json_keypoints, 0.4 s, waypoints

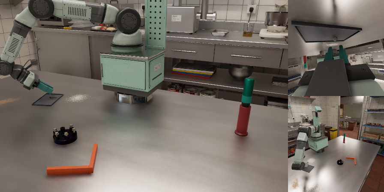R 205 -361 51, -57 53 -62, -68 -73 0, 22. Camera 1084 568 480, -84 -40 -36, -42 91 0
{"arm": {"points": [274.3, -425.1, 125.5, 219.8, -345.6, 50.9, 191.0, -376.7, 50.9]}}

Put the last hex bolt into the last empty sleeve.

{"arm": {"points": [268.3, -438.2, 109.2, 219.8, -350.0, 40.6, 187.8, -377.7, 40.6]}}
